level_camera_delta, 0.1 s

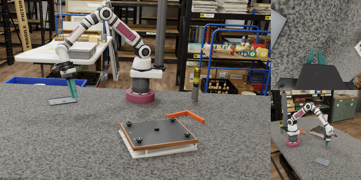R -293 520 1377, 26 94 -20, 76 -33 -56, 11. Camera 608, 1 33 94, 100 -4 0

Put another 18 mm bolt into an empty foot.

R473507531511515505500
